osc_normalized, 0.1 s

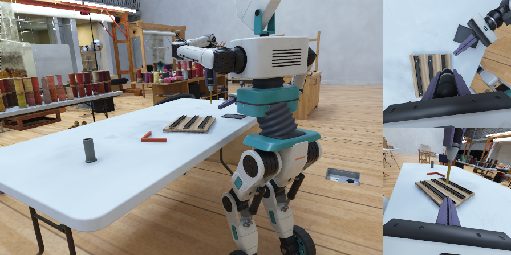R 500 -39 86, -1 95 -30, 100 1 0, 2. L 491 35 240, 0 0 -100, -57 -82 0, 37. Base. Camera -877 878 409, 86 -44 -26, -47 -88 -5

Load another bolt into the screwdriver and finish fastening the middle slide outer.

[-0.008, 0.058, 0.009, 0.058, 0.003, -0.006, 1.00, 0.000, 0.000, 0.000, 0.000, 0.000, 0.000, 0.84, 0.000, 0.000, 0.000]
